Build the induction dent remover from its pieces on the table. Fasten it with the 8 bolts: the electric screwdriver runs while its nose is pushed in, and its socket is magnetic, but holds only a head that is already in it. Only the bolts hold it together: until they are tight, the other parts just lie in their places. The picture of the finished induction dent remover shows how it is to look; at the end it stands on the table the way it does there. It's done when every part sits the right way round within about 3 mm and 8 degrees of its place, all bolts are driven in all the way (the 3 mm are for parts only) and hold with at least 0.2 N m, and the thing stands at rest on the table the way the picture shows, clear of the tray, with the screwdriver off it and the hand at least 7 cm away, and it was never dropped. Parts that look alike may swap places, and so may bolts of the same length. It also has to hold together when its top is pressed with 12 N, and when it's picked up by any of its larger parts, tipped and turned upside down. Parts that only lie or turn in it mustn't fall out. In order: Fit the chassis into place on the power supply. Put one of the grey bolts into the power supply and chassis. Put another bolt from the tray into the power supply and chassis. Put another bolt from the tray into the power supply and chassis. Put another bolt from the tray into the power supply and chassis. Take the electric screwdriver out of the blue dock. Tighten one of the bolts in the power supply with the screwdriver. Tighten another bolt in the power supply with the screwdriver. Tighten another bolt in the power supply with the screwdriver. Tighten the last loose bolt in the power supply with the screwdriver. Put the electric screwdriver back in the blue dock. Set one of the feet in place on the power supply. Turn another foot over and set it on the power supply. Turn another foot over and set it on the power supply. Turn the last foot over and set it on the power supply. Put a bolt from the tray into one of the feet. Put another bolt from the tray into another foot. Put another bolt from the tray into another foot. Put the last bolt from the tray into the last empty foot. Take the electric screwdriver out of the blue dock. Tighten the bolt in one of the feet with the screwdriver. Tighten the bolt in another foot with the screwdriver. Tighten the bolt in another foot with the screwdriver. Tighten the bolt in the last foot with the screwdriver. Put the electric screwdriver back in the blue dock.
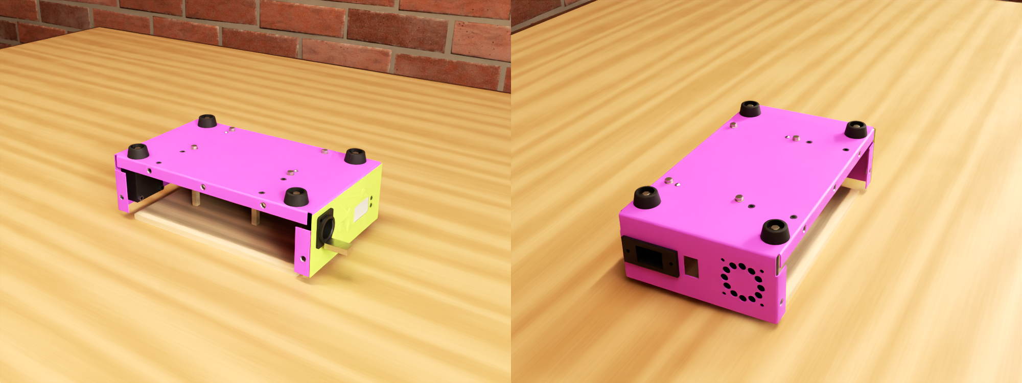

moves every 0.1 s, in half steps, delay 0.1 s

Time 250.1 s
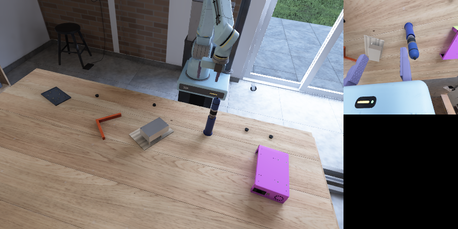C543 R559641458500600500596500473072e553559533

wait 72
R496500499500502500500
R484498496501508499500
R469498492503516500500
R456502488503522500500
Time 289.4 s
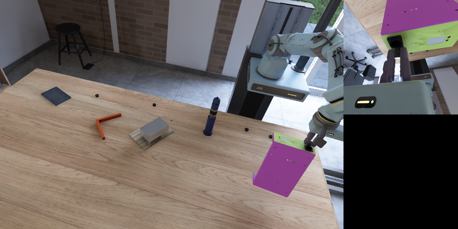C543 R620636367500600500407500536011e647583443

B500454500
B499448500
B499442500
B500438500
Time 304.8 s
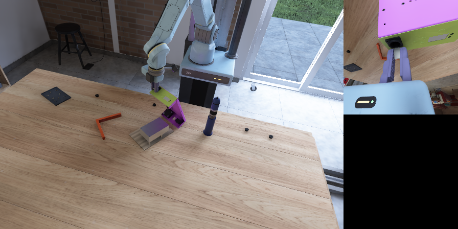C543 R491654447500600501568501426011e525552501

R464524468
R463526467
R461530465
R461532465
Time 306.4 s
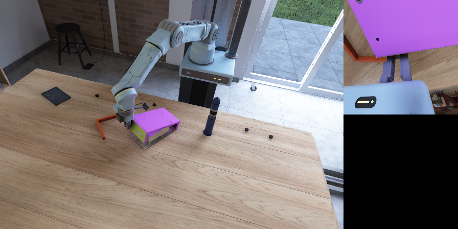C543 R461691421500600501567501426011e503603479

R493536493
R496530496
R497526497
R497520497
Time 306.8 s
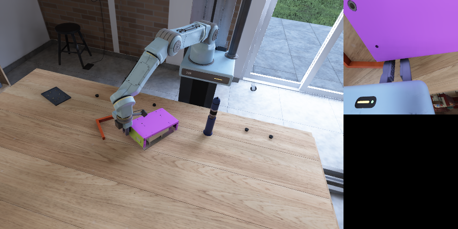C543 R460698420500600500567500426011e502610478

R497516497
R499510499
hold
R499500499
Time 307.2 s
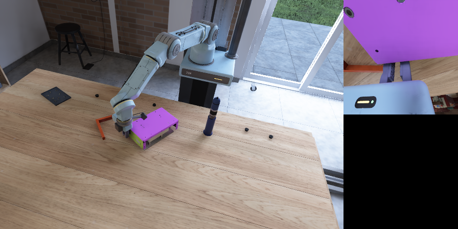C543 R460701420500600500567500426011e502612478

hold
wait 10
R497500500503500503500
R494500500506500506500
R493502499507500507500
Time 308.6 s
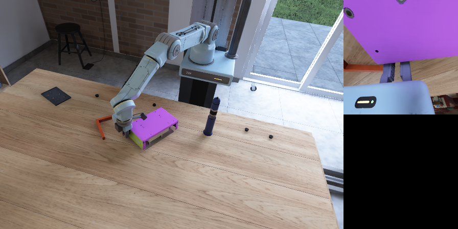C543 R459701419499600502568502426011e502613478

R494502497507500507500
R496502499506496506500
R496500499503492503500
R496500499501498501500
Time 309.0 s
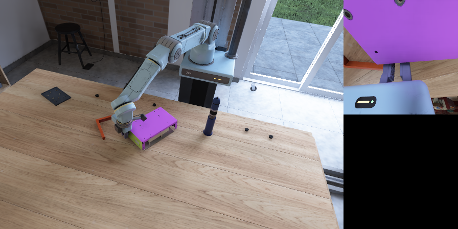C543 R458701419495600506569507428011e504616476

R496500499500506503500
R497500497500512503500
R497498497500512500500
R500500497500504500500
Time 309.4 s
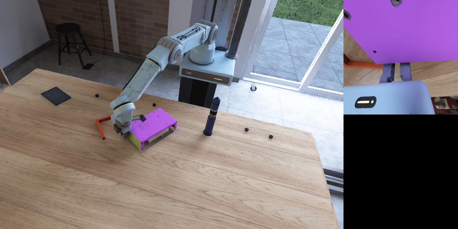C543 R458701419495600506566508425011e504616476

R500500497500494500500
R500500497500490500500
R499498499500490500500
R497498500501496501500
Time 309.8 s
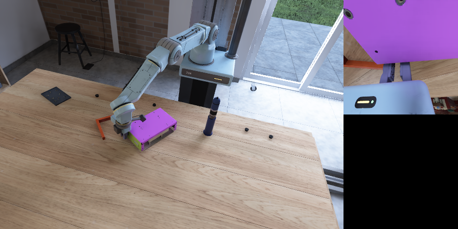C543 R458701418495600505568507427011e504617476

R497498500501504501500
R496500501500510500500
R494500500499510501500
R496500499501504501500
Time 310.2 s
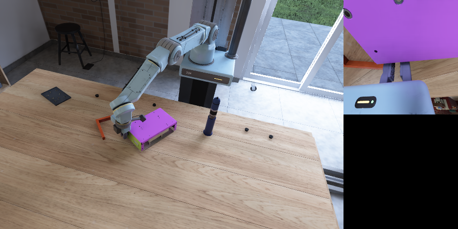C543 R458701418496600505566507425011e504618476

R497500500501496501500
R499502501
R500502503
hold
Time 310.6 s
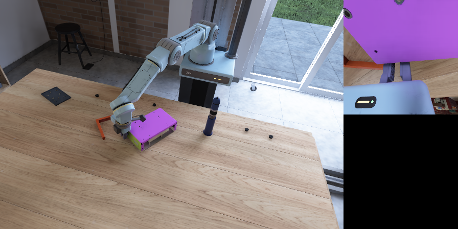C543 R458702418495600506567507426011e504618476

R497502503
hold
R496504504
R497504503
hold
R499506501
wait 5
R497508503500500503514
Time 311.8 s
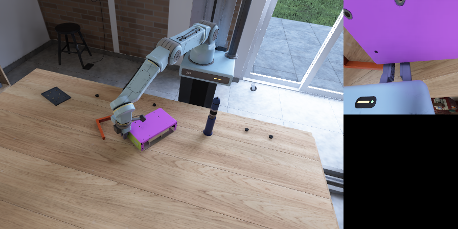C543 R458702418495600505567507426011e504618476

R497508503500500503511
hold
hold
hold
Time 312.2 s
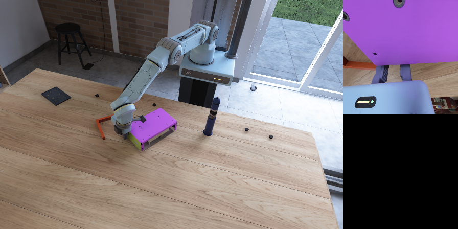C543 R458702418494600505567508426022e504617476

R499502501
R500504500
hold
hold
hold
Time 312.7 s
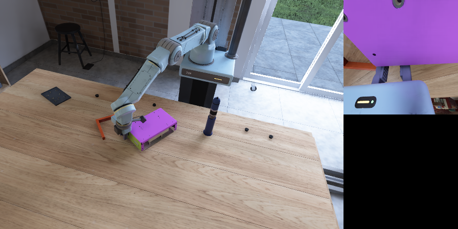C543 R458703418494600505567508426022e504618476

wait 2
R499494499499500499500
R497484497494500494500
R499470496491500492500
R499458496494500494500
R501450499497500497500
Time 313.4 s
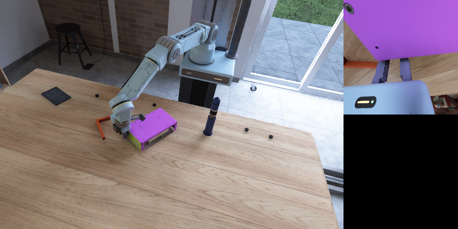C543 R457698418498600501567502426022e502614477

R508442500499502499500
R526444505500510497500
R558460512504522496500
R581478517507532493500
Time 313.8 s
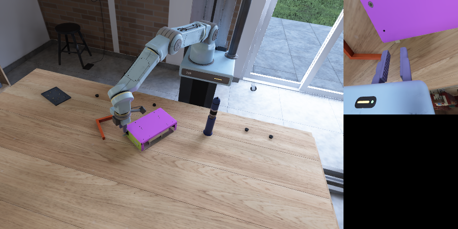C543 R461687418500600501563501422022e506600478

R588490515506534491500
R581496517504532493500
R577500516504528493500
R572502512504526493500e527470501
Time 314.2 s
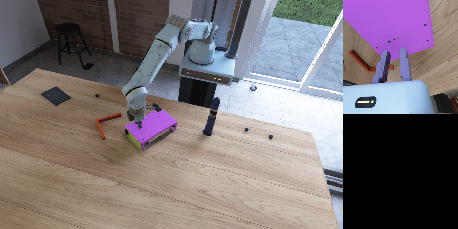C543 R480685422506600503542501409022e515589477

R558504509503522494500
R548506511503520494500
R540508508503516494500
R531512505501512496500
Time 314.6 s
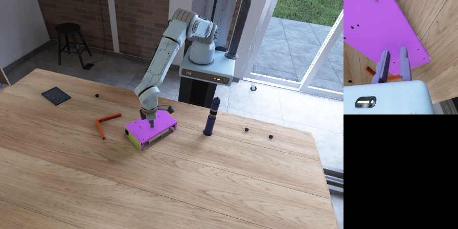C543 R491686424510599504528501404022e519585478

R521512504500508497500
R513510504
hold
R500502500
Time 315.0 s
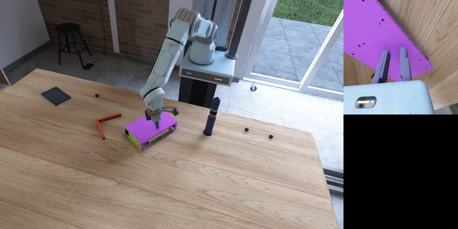C543 R496688425513599504522501402022e521585477

hold
R500502500500502500500
hold
R500500500500500500500
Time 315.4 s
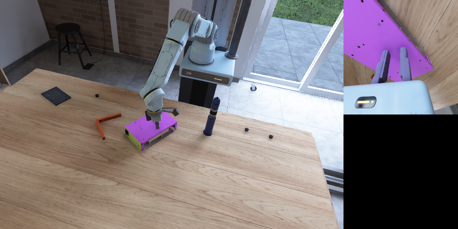C543 R496688425513599504521501402022e520585477

R500500500
R500504500
R500508500
R500510500
R499510499
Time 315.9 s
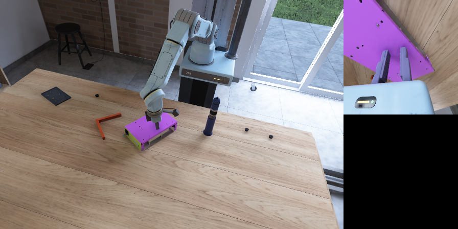C543 R496690425513599504521501402022e520586477

R499510499
R500508500
hold
hold
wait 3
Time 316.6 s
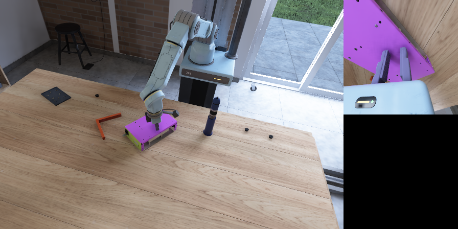C543 R496691425513599503521501402022e520587476

R501496504
R503482508501500499500
R503462517500500497500
R503450525500500497500
R503448534501500496500
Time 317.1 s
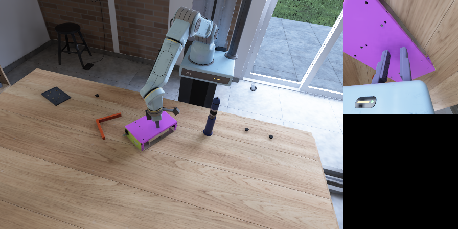C543 R496687427514599504521501402022e520583478

R503452537
R503458534
R503466531500500497500
R503476525
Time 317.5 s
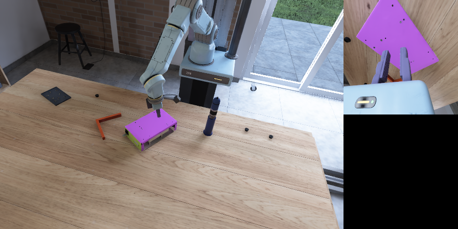C543 R497676434515599504521501402022e521572485

R502482518
R502488510
hold
hold
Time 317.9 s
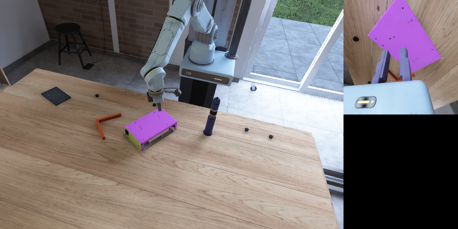C543 R498672438517599504521500402022e521568488

hold
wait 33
R500496500
R500486500
R499472501
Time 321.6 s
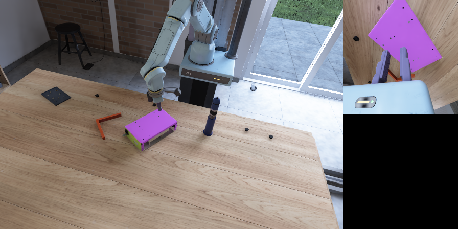C543 R498672438517599504521501402022e521568488

R499460501
R500456500
R501458499
R500468500
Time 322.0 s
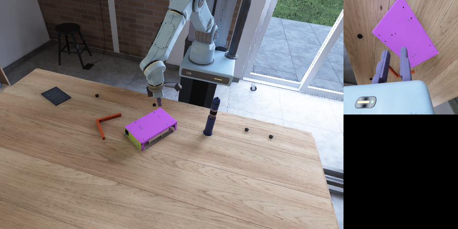C543 R497664439517599504521500402022e523563491

R500482500
hold
hold
hold
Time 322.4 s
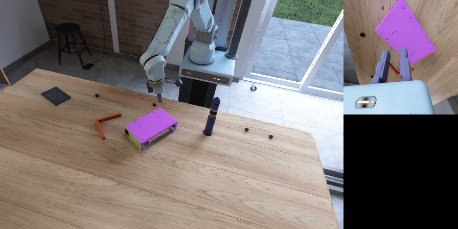C543 R498660438517599504521500402022e524561492

B500499500
B500494500
B500484500
B500473500
R496500501 B500463500
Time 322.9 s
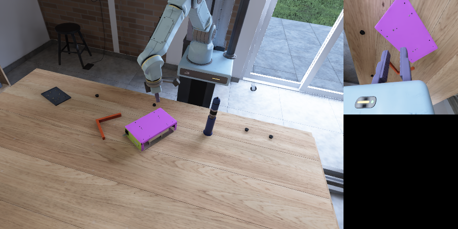C543 R493660440517599504521501402022e521561493

B499454500
B499447500
B500442500
B500438501
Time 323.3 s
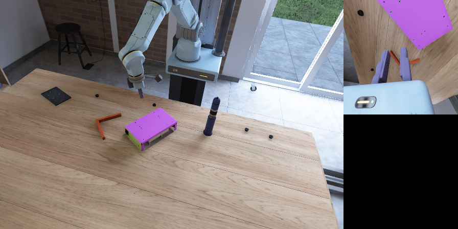C543 R470660446517599504521501402022e497561500

B500436501
B500435500
B499437500
B499441500
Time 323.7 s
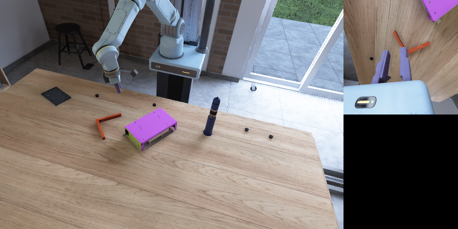C543 R446660453517599504521501402022e476561505

B500446500
B500453500
B500461500
B500470500
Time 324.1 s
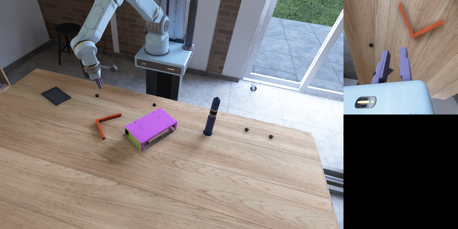C543 R425660459517598504521500402022e453561512

B500481500
B500492501
hold
hold
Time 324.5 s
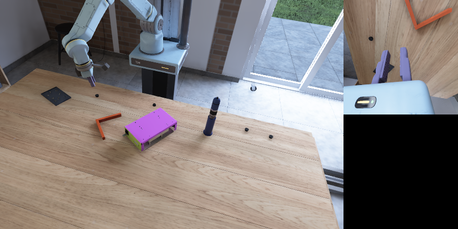C543 R418660460517599504521500402022e445561514

hold
hold
hold
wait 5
R496500501500498500500
